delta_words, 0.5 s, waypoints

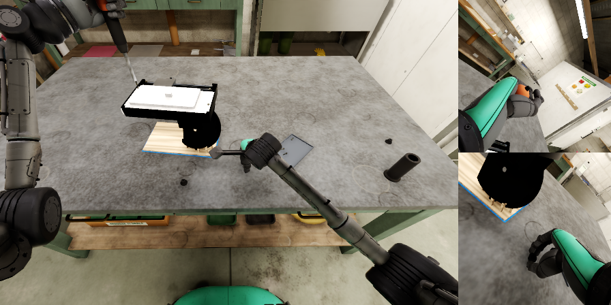R 55 506 369, 0 100 0, -2 0 100, 18, tips 15 31 124, 24 63 125, 6 65 126, -10 41 63, -21 39 57. L -207 90 528, 98 -8 19, 19 9 -98, 0, tips 36 -64 103, 20 -36 70, 6 -35 70, -9 -32 64, -22 -32 59. Base. Camera 530, 0 77 64, 100 0 0

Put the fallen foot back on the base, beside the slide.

R right 1 up 29 close 15t500502500i500500499m500499499r500500500l500500500 L up 1 tipaway 0t499499499i501491485m500492487r499487491l500490489 B500500500
